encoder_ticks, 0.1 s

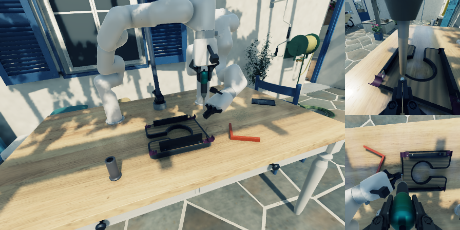R joints 39 29 18 64 -9 88 60, 444 140 315, 0 0 -100, -8 -100 0, 36. L joints 8 4 -10 150 90 62 -151, 438 166 113, 24 -87 -43, -97 -26 0, 2. Camera 1072 -184 487, -86 22 -46, 29 95 -8
2493,2384,2255,2777,1943,3047,2733,36,2134,2098,1933,3757,3069,2754,326,2

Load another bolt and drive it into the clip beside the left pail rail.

2494,2384,2255,2775,1943,3049,2733,0,2135,2087,1933,3759,3064,2752,336,0
